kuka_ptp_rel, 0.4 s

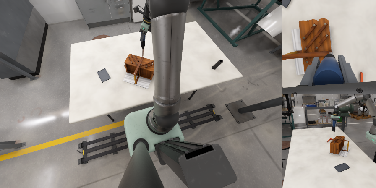R joints 1 29 -14 88 24 59 102, 619 -59 345, 16 21 -96, 80 -60 0, 34. Torso joints 583. Base. Camera -11 134 811, 39 -11 -91, -28 -96 0

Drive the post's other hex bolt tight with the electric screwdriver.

PTP_REL {A1 0.13, A2 0.39, A3 0.01, A4 -0.61, A5 0.05, A6 0.24, A7 -0.01}
GRIP(24.3)
